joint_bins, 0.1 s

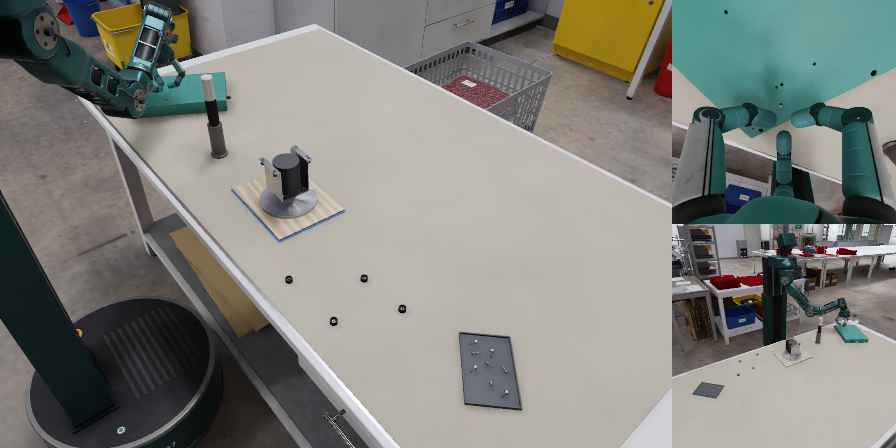R joints -41 36 85 29 -93 140, 437 376 80, 0 0 -100, 0 -100 0, 20, tips 0 -19 136, 16 9 136, -16 9 136. Torso joints 585. Base. Camera -44 -1052 813, 46 58 -67, 78 -62 1

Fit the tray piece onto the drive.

127 128 127 128 129 128 34 128 128 128 128 128 128 128 128 128 128 128 128 128
